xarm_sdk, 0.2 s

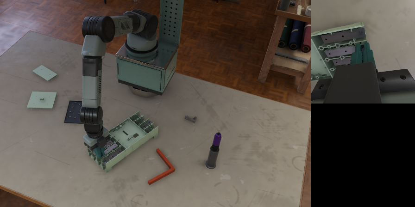R 554 18 84, 5 12 -99, 91 -41 0, 7. Camera 1345 531 1347, -66 -23 -72, -37 93 4
arm.set_servo_cartesian([553.8, 18.0, 84.2, -179.9, -7.2, 65.9])
arm.set_gripper_position(61)

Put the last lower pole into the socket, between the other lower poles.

arm.set_servo_cartesian([552.7, 17.0, 83.3, -179.9, -5.2, 65.9])
arm.set_gripper_position(2)
